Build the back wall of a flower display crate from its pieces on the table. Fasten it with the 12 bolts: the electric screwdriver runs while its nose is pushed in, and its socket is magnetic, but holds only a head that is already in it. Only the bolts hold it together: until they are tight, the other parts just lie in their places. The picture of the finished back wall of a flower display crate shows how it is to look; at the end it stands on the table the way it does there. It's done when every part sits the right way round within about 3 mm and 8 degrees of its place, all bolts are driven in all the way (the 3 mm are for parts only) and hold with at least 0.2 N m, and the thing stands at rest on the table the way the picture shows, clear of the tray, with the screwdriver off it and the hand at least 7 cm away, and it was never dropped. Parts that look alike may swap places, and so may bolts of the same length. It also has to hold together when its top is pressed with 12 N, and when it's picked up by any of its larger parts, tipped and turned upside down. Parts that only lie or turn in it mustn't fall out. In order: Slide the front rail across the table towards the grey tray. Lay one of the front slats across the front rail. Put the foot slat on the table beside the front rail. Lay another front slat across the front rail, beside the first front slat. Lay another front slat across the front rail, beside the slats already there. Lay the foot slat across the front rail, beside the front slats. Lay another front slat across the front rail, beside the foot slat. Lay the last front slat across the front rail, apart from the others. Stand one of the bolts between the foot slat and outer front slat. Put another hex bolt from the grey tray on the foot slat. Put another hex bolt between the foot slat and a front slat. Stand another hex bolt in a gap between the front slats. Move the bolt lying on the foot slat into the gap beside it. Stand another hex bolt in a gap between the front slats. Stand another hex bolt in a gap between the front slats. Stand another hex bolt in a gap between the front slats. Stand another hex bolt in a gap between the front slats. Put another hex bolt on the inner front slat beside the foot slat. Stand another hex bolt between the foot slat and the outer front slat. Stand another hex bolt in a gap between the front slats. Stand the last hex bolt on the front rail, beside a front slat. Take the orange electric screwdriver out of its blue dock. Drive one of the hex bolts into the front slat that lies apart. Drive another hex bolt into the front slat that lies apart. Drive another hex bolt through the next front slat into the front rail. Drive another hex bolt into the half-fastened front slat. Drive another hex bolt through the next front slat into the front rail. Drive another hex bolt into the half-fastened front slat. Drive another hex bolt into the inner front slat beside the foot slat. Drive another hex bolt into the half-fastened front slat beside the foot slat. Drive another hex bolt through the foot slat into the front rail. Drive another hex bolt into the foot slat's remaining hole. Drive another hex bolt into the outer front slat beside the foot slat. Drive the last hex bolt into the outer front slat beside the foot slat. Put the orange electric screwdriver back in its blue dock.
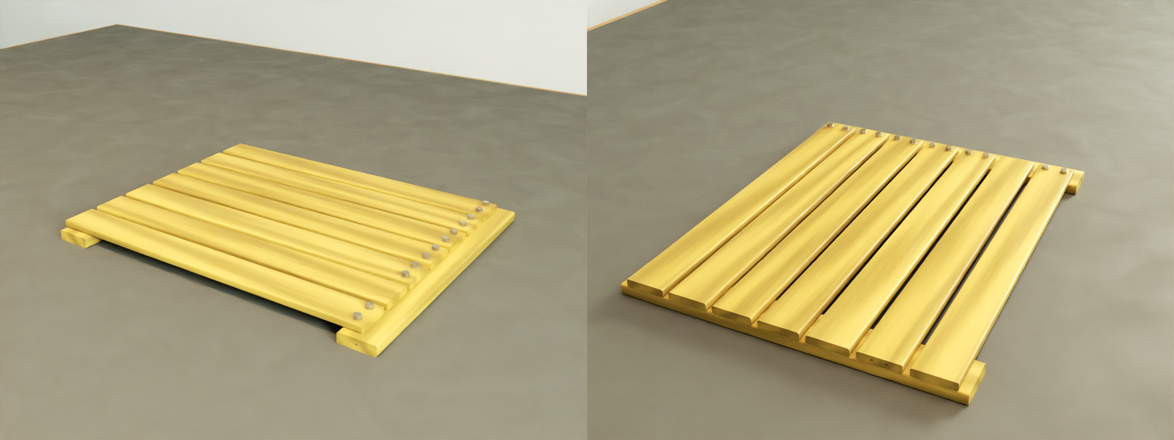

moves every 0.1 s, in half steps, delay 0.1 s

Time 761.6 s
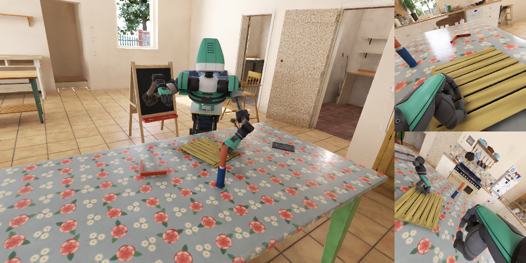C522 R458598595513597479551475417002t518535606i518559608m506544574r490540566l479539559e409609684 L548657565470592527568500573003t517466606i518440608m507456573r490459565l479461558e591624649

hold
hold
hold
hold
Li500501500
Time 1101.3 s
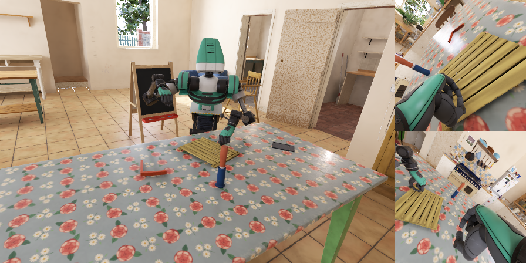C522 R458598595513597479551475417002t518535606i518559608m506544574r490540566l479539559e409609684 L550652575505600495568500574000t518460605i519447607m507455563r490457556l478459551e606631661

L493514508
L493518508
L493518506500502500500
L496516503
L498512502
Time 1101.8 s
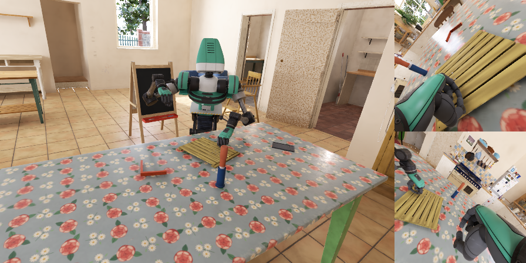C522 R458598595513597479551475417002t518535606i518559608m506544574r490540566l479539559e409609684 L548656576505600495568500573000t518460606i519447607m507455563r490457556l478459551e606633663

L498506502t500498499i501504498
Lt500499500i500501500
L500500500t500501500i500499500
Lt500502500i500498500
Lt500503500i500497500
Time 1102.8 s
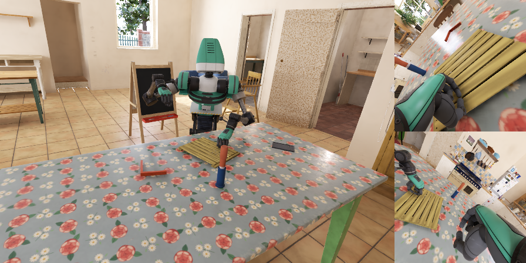C522 R458598595513597479551475417002t518535606i518559608m506544574r490540566l479539559e409609684 L548658576505600495568500573000t518462606i519444607m507456564r490458558l478460553e606633663

Li499496500
hold
hold
hold
hold
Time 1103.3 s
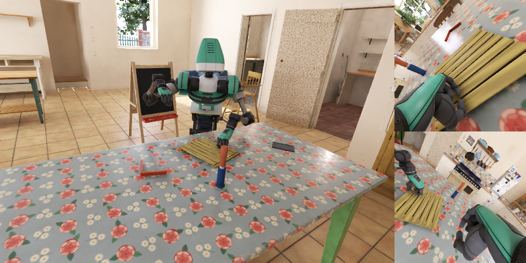C522 R458598595513597479551475417002t518535606i518559608m506544574r490540566l479539559e409609684 L548658576505600495568500573002t518465606i518439607m507456565r490458558l479460553e606633663

Li500501500
hold
hold
hold
hold
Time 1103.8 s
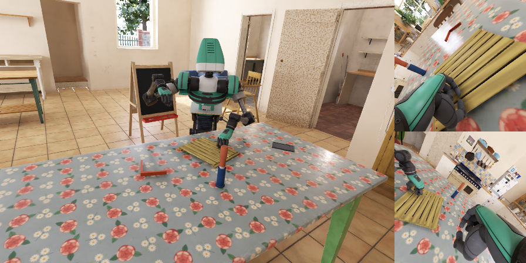C522 R458598595513597479551475417002t518535606i518559608m506544574r490540566l479539559e409609684 L548658576505600495568500573002t518465606i518440607m507456565r490458558l479460553e606633663

hold
hold
hold
hold
hold
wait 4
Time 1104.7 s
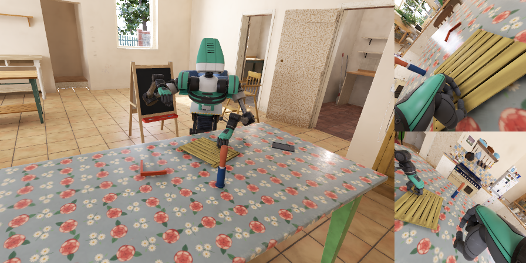C522 R458598595513597479551475417002t518535606i518559608m506544574r490540566l479539559e409609684 L548658576505600495568500573002t518465606i518440607m507456565r490458558l479460553e606633663

hold
hold
hold
hold
hold
hold
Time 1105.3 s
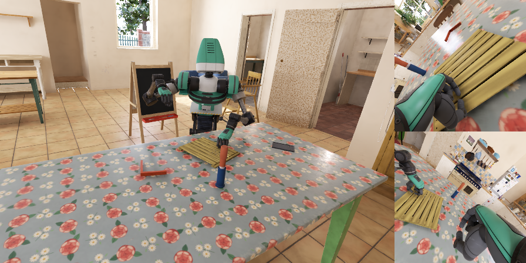C522 R458598595513597479551475417002t518535606i518559608m506544574r490540566l479539559e409609684 L548658576505600495568500573002t518465606i518440607m507456565r490458558l479460553e606633663

hold
hold
hold
hold
hold
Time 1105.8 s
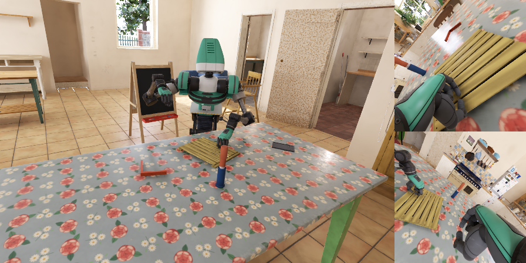C522 R458598595513597479551475417002t518535606i518559608m506544574r490540566l479539559e409609684 L548658576505600495568500573002t518465606i518440607m507456565r490458558l479460553e606633663

hold
hold
hold
hold
hold
hold
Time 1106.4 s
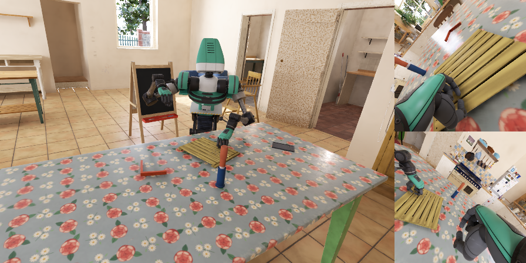C522 R458598595513597479551475417002t518535606i518559608m506544574r490540566l479539559e409609684 L548658576505600495568500573002t518465606i518440607m507456565r490458558l479460553e606633663

hold
hold
hold
hold
hold
hold
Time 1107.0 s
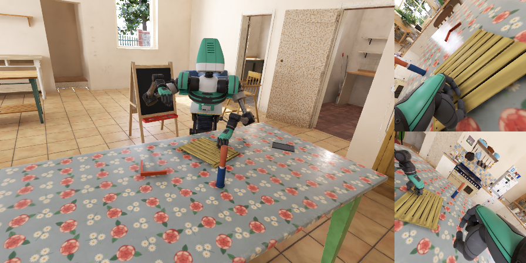C522 R458598595513597479551475417002t518535606i518559608m506544574r490540566l479539559e409609684 L548658576505600495568500573002t518465606i518440607m507456565r490458558l479460553e606633663

hold
hold
hold
hold
hold
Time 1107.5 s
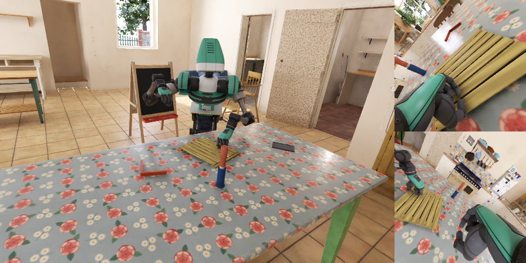C522 R458598595513597479551475417002t518535606i518559608m506544574r490540566l479539559e409609684 L548658576505600495568500573002t518465606i518440607m507456565r490458558l479460553e606633663

hold
hold
hold
hold
hold
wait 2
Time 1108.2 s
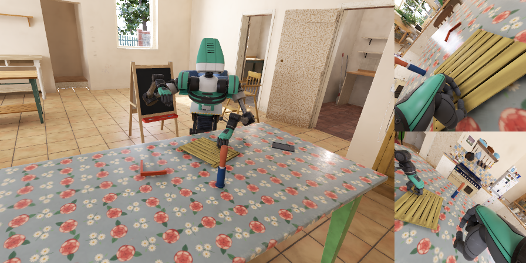C522 R458598595513597479551475417002t518535606i518559608m506544574r490540566l479539559e409609684 L548658576505600495568500573002t518465606i518440607m507456565r490458558l479460553e606633663

hold
hold
hold
hold
hold
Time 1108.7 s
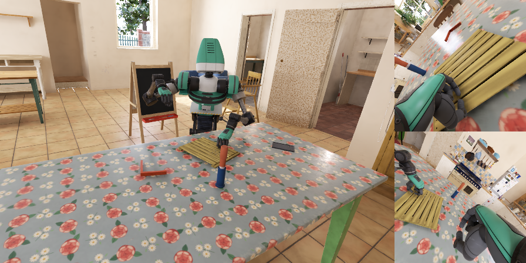C522 R458598595513597479551475417002t518535606i518559608m506544574r490540566l479539559e409609684 L548658576505600495568500573002t518465606i518440607m507456565r490458558l479460553e606633663

hold
hold
hold
L500498500
L500494500
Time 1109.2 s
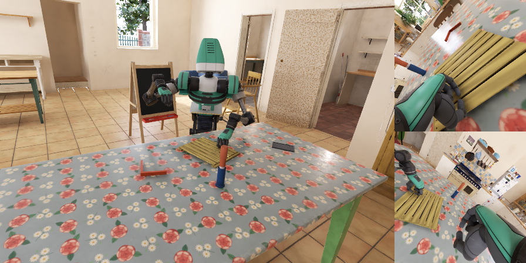C522 R458598595513597479551475417002t518535606i518559608m506544574r490540566l479539559e409609684 L548658576505600495568500573002t518465606i518440607m507456565r490458558l479460553e606633663

L500484500m500500503r500501502l500500501
L500470500t500500501i500501501m499500510r500502508l500501507
L500454500t500499500i500501500m499500508l500501506
L500438500t500496499i500503499m500500503r500500503l500501502
L500420500t499500500i500501500m500500502r500500502l500500501
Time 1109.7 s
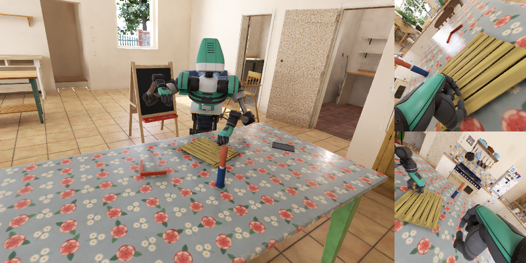C522 R458598595513597479551475417002t518535606i518559608m506544574r490540566l479539559e409609684 L548652576505600495568500573002t518465606i518441608m506457572r490460564l479461558e606631661

L498404502t500501501i500500501r500500501
L498396502t500502501
L500396502
L500396500
L500396498
